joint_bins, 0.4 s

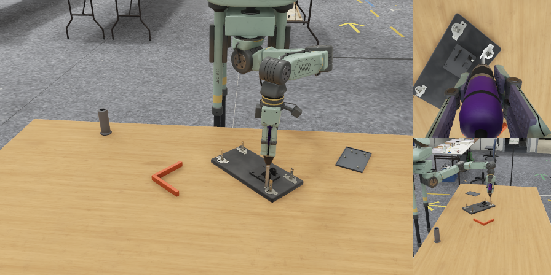R joints -50 103 82 82 -102 -99 64, 789 75 172, 0 0 -100, 99 -14 0, 36. Torso joints 609. Base. Camera 1823 -4 788, -86 -10 -50, -11 99 -1

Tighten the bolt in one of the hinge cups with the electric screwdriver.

128 127 128 127 129 128 128 42 128 128 128 128
